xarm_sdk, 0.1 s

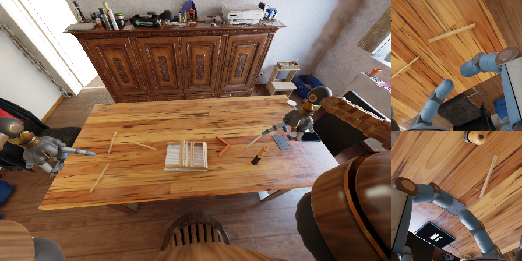R 520 -625 318, 0 -1 -100, 100 -9 0, 22, tips 0 -21 163, 146 0 157, 0 21 162, -146 0 158. L 519 626 318, 0 0 -100, -100 -9 0, 22, tips 0 21 163, 146 0 157, 0 -21 163, -146 0 157. Base. Camera 108 -11 987, 61 -9 -79, -14 -99 0
right.set_servo_cartesian([519.7, -624.7, 317.8, -179.8, 0.3, 85.1])
right.set_gripper_position(95)
right.move_thumb(0.0, -20.9, 162.8)
right.move_index(146.2, -0.1, 157.2)
right.move_middle(0.0, 20.6, 162.4)
right.move_ring(-146.0, -0.1, 157.6)
left.set_servo_cartesian([519.4, 625.6, 317.6, -179.9, 0.1, -85.0])
left.set_gripper_position(97)
left.move_thumb(0.0, 20.9, 162.7)
left.move_index(145.5, 0.0, 157.4)
left.move_middle(-0.1, -21.1, 162.8)
left.move_ring(-146.3, 0.0, 157.2)
base.move(0.0, 0.0, 0.0)

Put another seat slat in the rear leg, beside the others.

right.set_servo_cartesian([518.8, -624.9, 318.1, -179.8, 0.3, 85.1])
right.set_gripper_position(96)
right.move_thumb(0.0, -20.4, 162.7)
right.move_middle(0.0, 20.7, 162.3)
right.move_ring(-146.1, -0.1, 157.8)
left.set_servo_cartesian([518.6, 625.8, 317.9, -179.9, 0.1, -85.0])
left.set_gripper_position(99)
left.move_thumb(0.0, 20.9, 162.6)
left.move_index(145.1, 0.0, 158.1)
left.move_middle(-0.1, -21.8, 163.1)
left.move_ring(-147.4, 0.0, 156.8)
base.move(43.8, 27.8, -1.1)
